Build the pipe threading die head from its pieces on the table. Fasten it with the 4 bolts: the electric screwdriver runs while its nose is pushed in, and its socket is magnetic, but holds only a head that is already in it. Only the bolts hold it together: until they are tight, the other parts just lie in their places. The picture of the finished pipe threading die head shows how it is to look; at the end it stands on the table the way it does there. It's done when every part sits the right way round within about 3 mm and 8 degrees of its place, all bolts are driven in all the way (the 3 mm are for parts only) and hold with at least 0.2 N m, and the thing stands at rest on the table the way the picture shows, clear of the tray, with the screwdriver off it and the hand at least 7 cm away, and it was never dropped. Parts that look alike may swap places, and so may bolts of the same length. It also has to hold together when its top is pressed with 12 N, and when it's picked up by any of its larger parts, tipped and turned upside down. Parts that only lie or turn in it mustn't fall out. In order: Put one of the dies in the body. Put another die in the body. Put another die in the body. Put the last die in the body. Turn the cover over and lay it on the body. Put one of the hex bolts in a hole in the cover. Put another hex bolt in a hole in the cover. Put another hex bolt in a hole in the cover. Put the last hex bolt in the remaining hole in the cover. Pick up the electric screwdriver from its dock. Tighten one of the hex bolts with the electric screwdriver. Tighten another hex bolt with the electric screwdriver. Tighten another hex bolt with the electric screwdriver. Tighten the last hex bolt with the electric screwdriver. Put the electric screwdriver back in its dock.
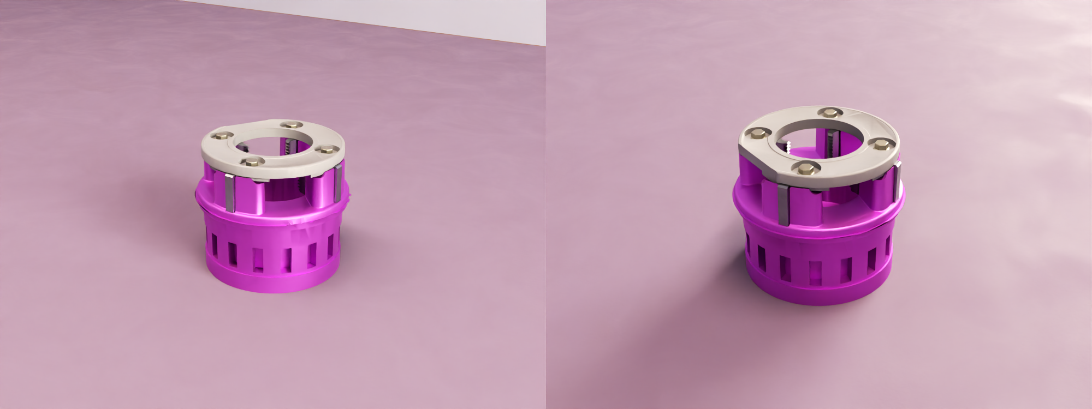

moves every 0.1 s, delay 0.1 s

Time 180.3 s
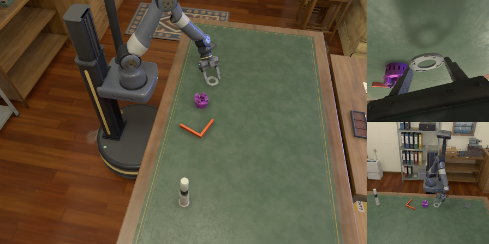C554 R543788530524581447590502544070e479672549

R513499472517524507500
R512500473520522507500
R510502473523521506500
R507503474524519505500
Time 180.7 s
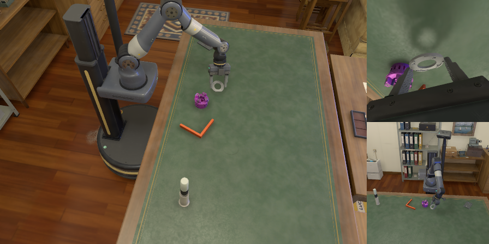C554 R549788518498595468599505510070e485676538

R505503476525516503500
R504502478525515501500
R503502481524513500500
R502502482522510499500
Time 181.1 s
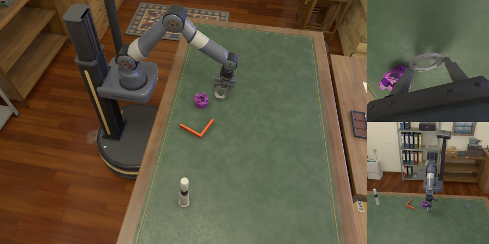C554 R552789508491599505599509489070e490681522

R502502481521509497500
R503502480523510495500
R503502479526511493500
R503502477527511490500
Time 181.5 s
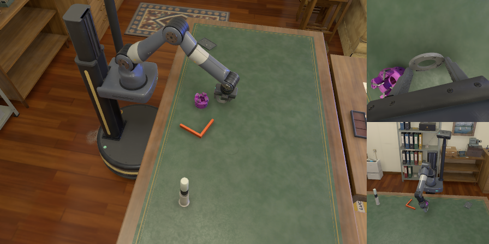C554 R553790499500592540597510478070e491687507

R504501476526511487500
R505503478522509487500
R504507481518507489500
R502509489511505493500
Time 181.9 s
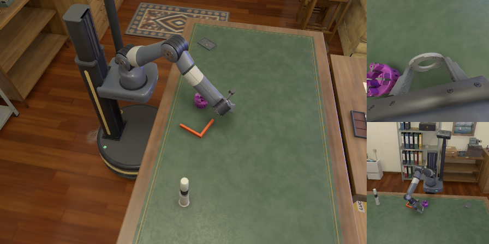C554 R555792489522570568594502466070e489696490

R500510496
R500506500
hold
hold
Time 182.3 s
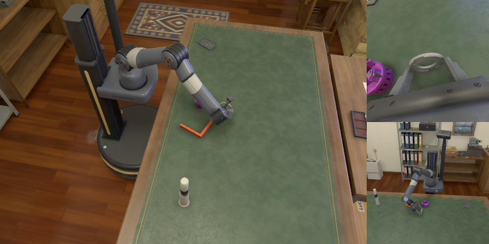C554 R556795487528564571593500463070e490702485

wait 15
R499500500
R499501500
R499502501
R498503501
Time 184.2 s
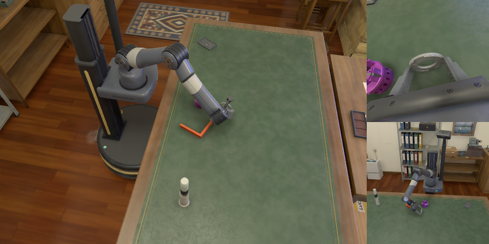C554 R556796487528565571593501463070e490702485

R498503501
R499499500
R499499501
hold
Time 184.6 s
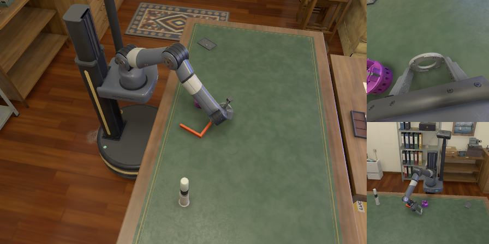C554 R556796487528564571593500463070e490703485

hold
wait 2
R499499501500500500514
hold
hold
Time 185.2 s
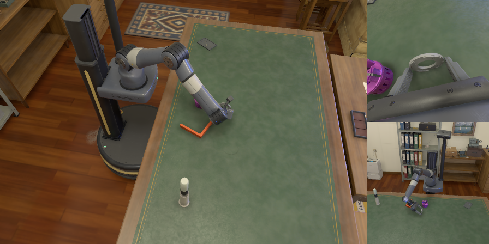C554 R556796487528565571593501463077e490702485

hold
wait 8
R499500500499500500500
R499500500495500501500
R500501501490500504500
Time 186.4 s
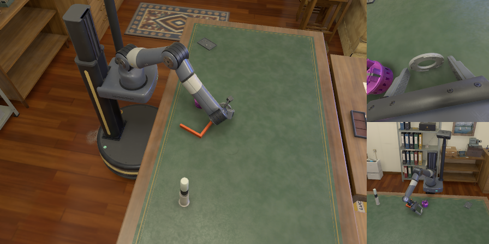C554 R556796487527566570593500463084e490702485

R500502502482500507500
R500503502476500509500
R500502502472499510500
R500502500470499511500
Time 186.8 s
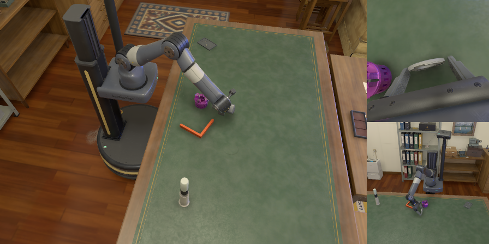C554 R556798488518586548593501463084e490695493

R499502500470500511500
R499501500470500511500
R499500499470500511500
R500499499470500511500
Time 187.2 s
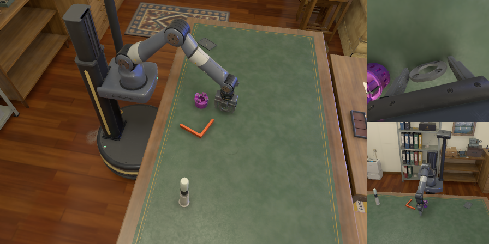C554 R556799488502600506593500464084e492688507

R499499499470500511500
R499499500470500511500
R499498500470500512500
R499496501470500512500
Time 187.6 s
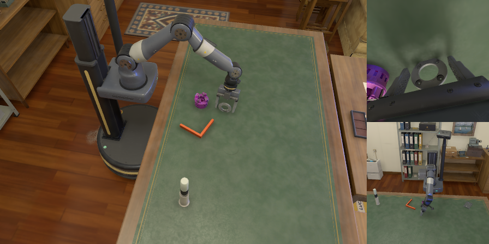C554 R556799488485592463593500464084e498691520

R500495501471500511500
R500495502474500509500
R499496501482500507500
R499497500489500504500
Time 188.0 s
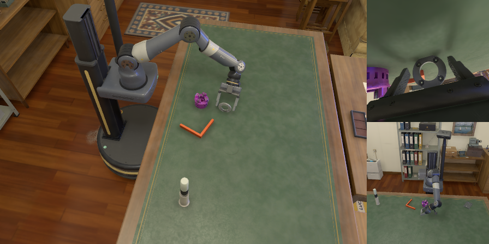C554 R556797488473567431593500464084e507701531

R499499500495500502500
R499499500498500501460
R499500499500500500460
R499500499500500500460
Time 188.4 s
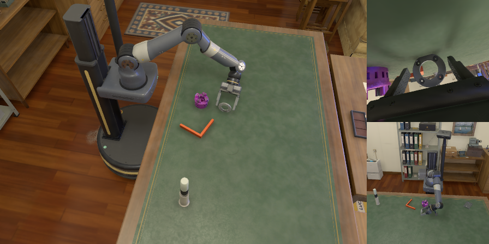C554 R556797488471561426593500464079e509705533

R499500499500500500460
R499499500500500500490
R499499500501500500490
R499499500501500500490
hold
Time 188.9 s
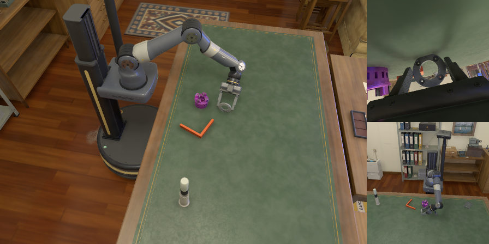C554 R556797488471561426593500464070e509705533

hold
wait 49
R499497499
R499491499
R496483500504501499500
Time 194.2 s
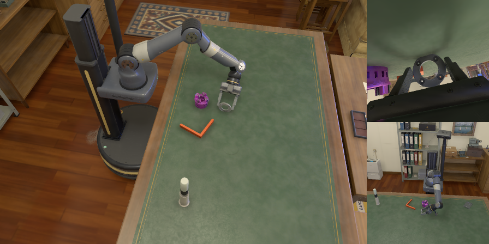C554 R556796488471562427593501464070e509705533

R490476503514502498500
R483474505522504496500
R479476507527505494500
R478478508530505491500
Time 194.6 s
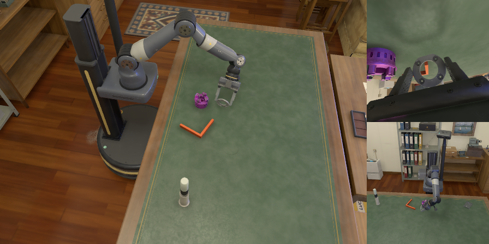C554 R551787490472578444592505461071e501693530

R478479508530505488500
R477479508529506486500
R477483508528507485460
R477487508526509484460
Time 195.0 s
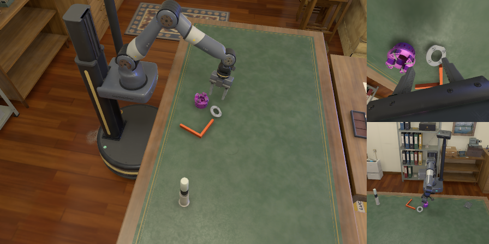C554 R542778494486598484590506456060e484676522

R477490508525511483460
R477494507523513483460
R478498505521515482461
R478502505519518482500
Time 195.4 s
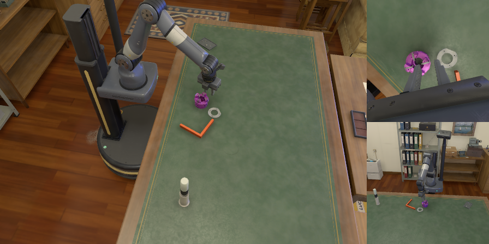C554 R533774497513597520582501442025e467666516

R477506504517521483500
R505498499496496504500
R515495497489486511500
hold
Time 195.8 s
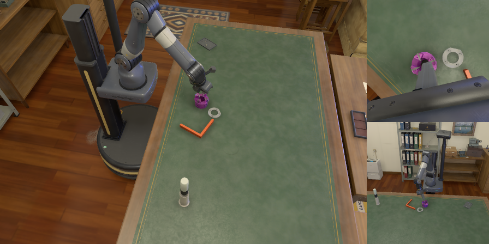C554 R530774497523594526577499436000e460664515

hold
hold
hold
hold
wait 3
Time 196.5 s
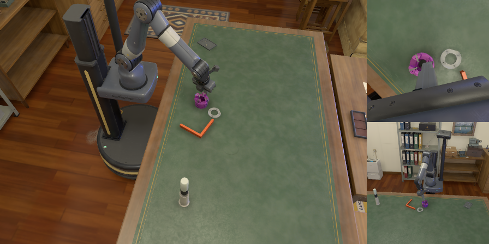C554 R530774497521594526578499437000e462664515

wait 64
R501500500500501500514
R503501501500502501507
R508504502499503504516
R513506504498506506500
R517508505497508507521
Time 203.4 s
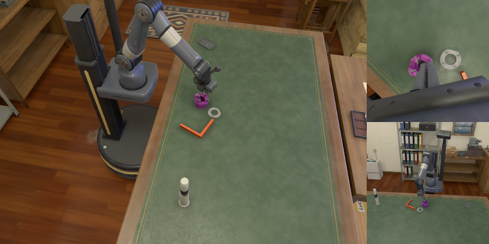C554 R532775498520595524576501435009e464665515

R517508504497510507500
R517509502496511507520
R516509500495512506500
R516508497495513506520
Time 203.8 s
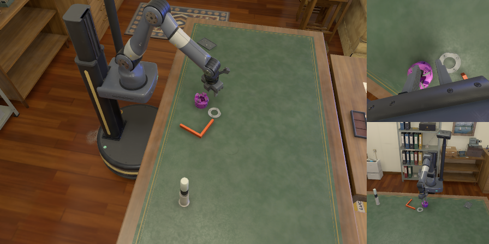C554 R540779499512598518565506424039e472669516

R514508495495514505500
R509509490494516505519
R502510481494519505500
R495512475495519505514
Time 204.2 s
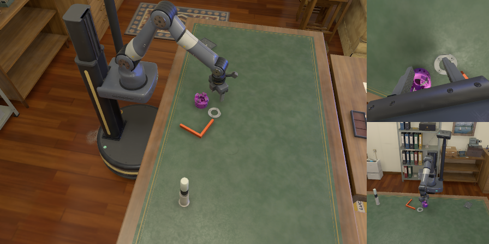C554 R546783497506599508547504412068e479673516

R490517472495518504500
R491521476496514503503
R494526486498508502500
R497525494499504501500
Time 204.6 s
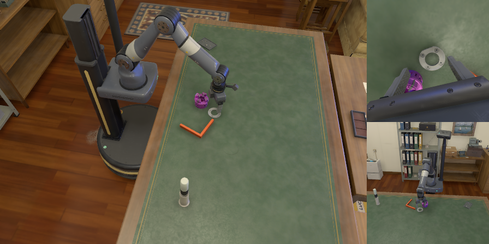C554 R543791486500600501522501402084e483678511

R499519498
R499511500
hold
hold
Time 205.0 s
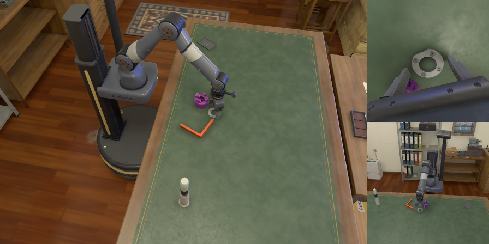C554 R542799484499600500518500402084e487682509

hold
hold
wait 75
R499501500
R499503500500500499500
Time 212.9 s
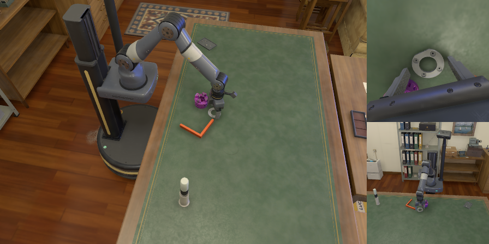C554 R542800484499600500519500402084e487682509

R499505500
R499504500
R499504500
R499503500
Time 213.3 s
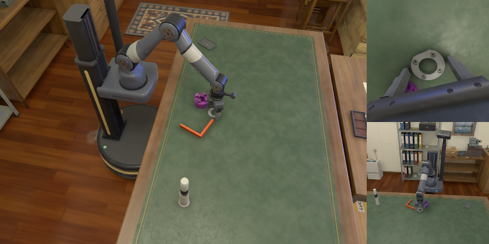C554 R542802484500600500519500402084e487683509

R499503500
R499503500
hold
R499499500
hold
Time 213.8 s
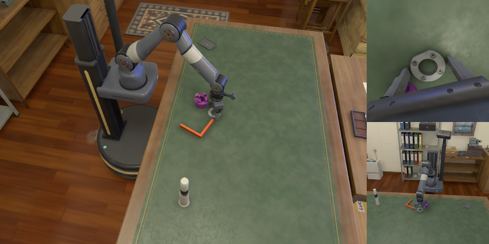C554 R542803484500600500519500402084e488683508

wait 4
R500500500500500500460
R500500500500500500460
R499499500500500500460
R499499500500500500460
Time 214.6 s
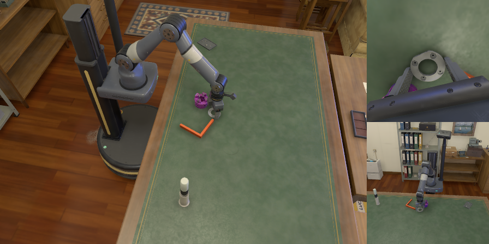C554 R542803484500600500519500402071e488683508

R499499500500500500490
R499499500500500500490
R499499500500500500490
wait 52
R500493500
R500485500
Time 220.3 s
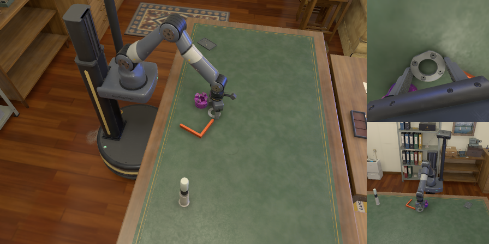C554 R542803484500600500519500402070e488683508

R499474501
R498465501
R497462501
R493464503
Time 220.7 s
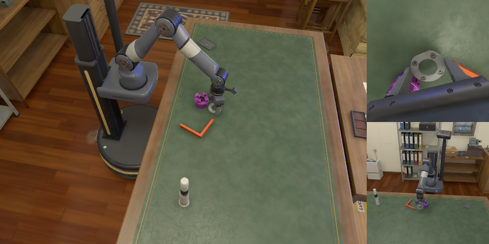C554 R542791484500600500519500402071e483678511

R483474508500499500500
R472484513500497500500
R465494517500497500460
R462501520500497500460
